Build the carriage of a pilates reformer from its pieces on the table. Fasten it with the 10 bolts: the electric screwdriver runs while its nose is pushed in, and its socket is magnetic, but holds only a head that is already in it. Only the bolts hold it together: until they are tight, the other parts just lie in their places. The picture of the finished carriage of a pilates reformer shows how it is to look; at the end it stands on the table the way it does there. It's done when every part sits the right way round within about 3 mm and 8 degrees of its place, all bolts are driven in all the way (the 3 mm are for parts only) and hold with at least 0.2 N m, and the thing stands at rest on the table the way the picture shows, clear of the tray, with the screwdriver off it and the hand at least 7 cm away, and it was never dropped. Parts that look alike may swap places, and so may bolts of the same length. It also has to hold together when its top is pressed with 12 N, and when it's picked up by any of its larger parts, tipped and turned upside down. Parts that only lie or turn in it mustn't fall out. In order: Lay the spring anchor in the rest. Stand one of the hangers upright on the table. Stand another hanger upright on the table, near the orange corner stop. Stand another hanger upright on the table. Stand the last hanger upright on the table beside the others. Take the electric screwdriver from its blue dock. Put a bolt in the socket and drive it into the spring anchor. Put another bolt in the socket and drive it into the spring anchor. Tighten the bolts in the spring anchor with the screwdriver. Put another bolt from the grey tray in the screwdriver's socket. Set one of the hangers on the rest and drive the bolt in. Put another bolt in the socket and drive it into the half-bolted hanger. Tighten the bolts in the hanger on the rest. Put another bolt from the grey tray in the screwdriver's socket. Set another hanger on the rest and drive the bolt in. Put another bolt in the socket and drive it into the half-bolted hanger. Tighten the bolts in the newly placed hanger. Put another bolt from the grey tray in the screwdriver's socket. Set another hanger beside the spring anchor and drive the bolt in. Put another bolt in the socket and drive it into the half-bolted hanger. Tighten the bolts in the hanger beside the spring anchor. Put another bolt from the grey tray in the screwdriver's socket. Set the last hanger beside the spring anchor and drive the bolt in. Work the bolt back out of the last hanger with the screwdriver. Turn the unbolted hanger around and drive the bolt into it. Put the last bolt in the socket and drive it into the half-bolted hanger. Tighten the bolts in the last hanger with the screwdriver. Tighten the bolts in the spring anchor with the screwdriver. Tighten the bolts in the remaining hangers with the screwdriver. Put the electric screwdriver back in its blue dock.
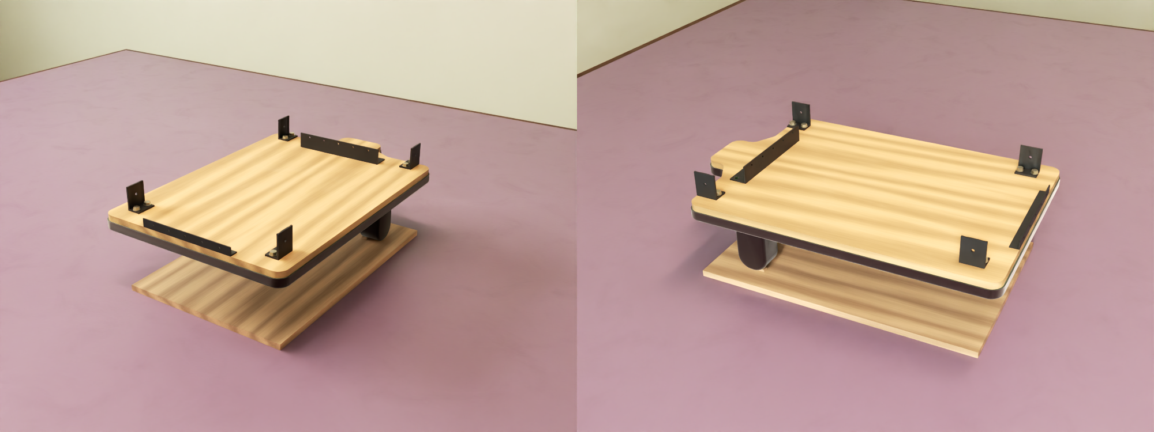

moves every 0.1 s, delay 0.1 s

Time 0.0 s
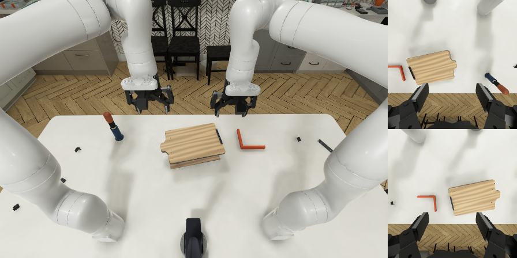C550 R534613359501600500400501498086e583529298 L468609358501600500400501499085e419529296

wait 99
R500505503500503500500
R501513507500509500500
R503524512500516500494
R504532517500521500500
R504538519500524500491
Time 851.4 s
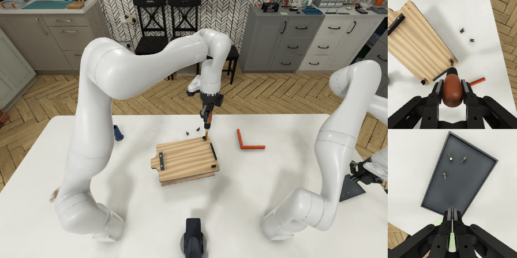C550 R690696335501600500432501573002e627582367 L517642383500600500543500590034e463548327

hold
hold
hold
hold
hold
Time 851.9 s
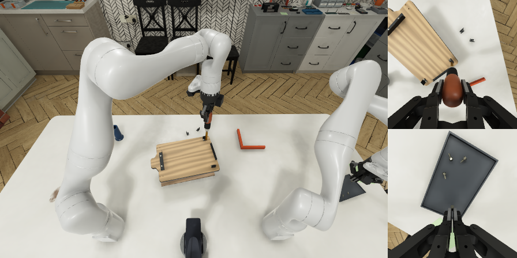C550 R690696335501600500432501573002e627582367 L517642382500600500543499590034e463548326

hold
hold
hold
hold
hold
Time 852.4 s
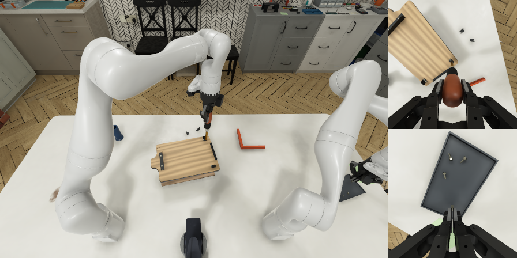C550 R690696335501600500432501573002e627582367 L517642383500600501543499590034e463548326

hold
hold
hold
hold
L500500500
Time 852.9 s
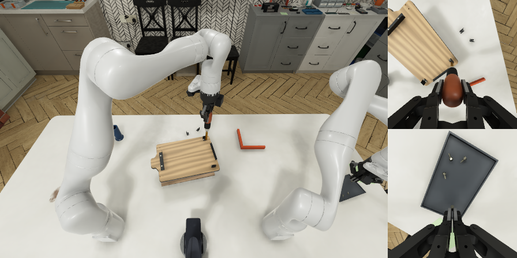C550 R690696335501600500432501573002e627582367 L517642383500600501543499590034e463548326

L500504500
L500508500
L500508500
hold
L500502500
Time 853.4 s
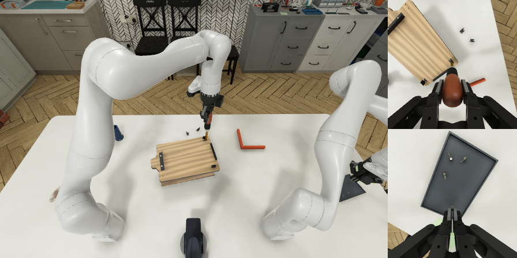C550 R690696335501600500432501573002e627582367 L517643383500600500542500591034e463548327

L500498500
L500497500
hold
L500498500
hold
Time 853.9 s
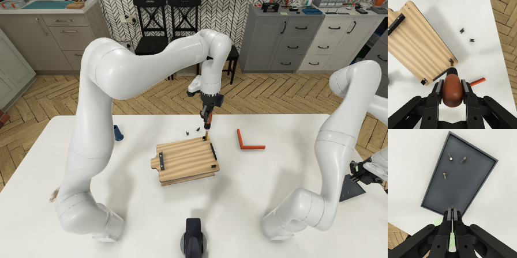C550 R690696335501600500432501573002e627582367 L517642383500600500543500590034e463548327

hold
hold
hold
hold
hold
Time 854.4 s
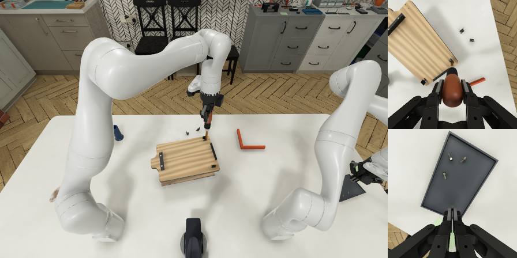C550 R690696335501600500432501573002e627582367 L517642383500600501543499590034e463548327

hold
hold
hold
hold
hold
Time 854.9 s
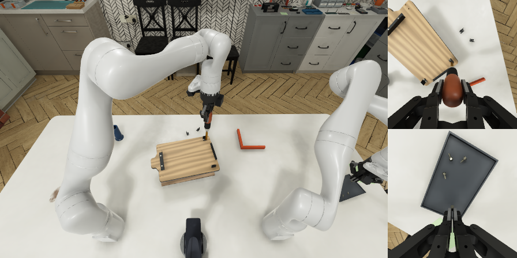C550 R690696335501600500432501573002e627582367 L517642383500600500543499590034e463548327

hold
hold
hold
hold
hold
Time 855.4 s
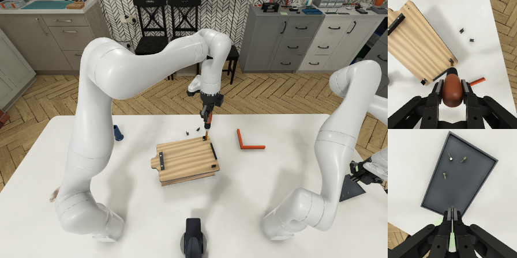C550 R690696335501600500432501573002e627582367 L517642383500600501543499590034e463548327

hold
hold
hold
hold
hold
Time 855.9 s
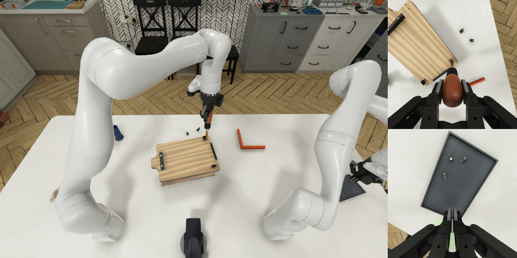C550 R690696335501600500432501573002e627582367 L517642383500600501543499590034e463548326

hold
L500502500
L500507500
L500509500
hold
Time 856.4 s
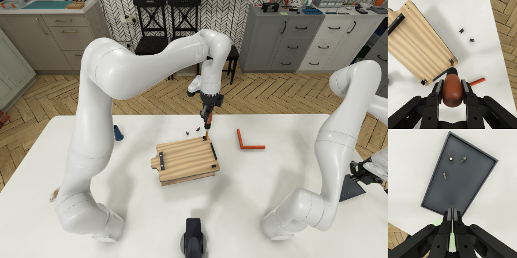C550 R690696335501600500432501573002e627582367 L517642383500600501543499590034e463548327

L500503500
L500499500
L500497500
L500497499
hold
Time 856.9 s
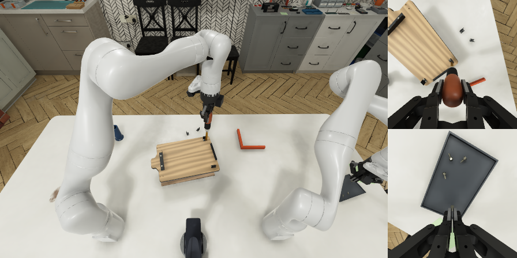C550 R690696335501600500432501573002e627582367 L517642383500600500543499590034e463548327

hold
hold
hold
L500499500
hold
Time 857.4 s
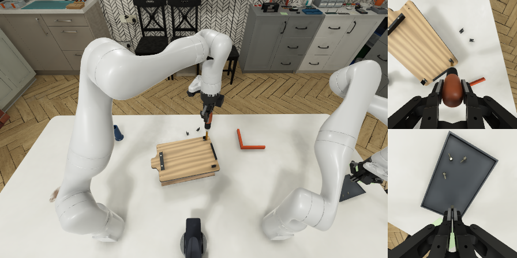C550 R690696335501600500432501573002e627582367 L517642382500600501543499590034e463548326

hold
hold
hold
hold
hold
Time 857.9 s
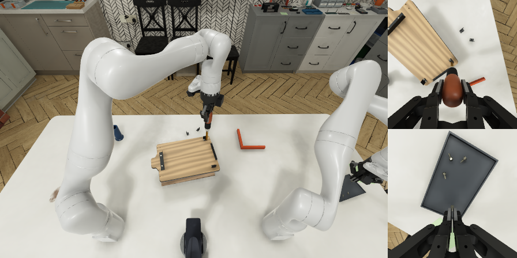C550 R690696335501600500432501573002e627582367 L517642383501600500543499590034e463548326

hold
hold
hold
hold
hold
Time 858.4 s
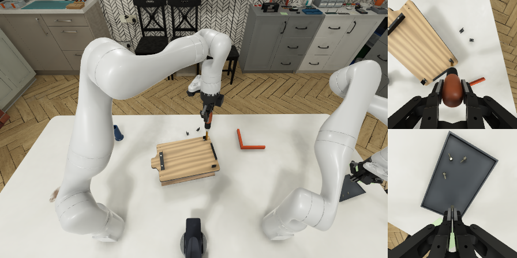C550 R690696335501600500432501573002e627582367 L517642383501600501543499590034e463548326

hold
hold
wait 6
L500504500
L500509500
L500510500
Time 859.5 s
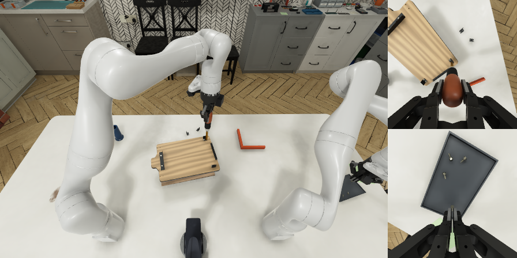C550 R690696335501600500432501573002e627582367 L517642383500600501543499590034e463548326

L500507499
L500503500
L500499500
L500498501
L500498501
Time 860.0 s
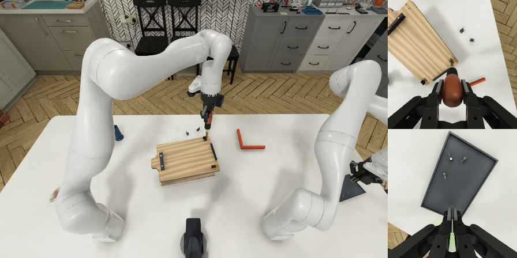C550 R690696335501600500432501573002e627582367 L517642383500600500543500590034e464548327

L501498500
hold
hold
hold
hold
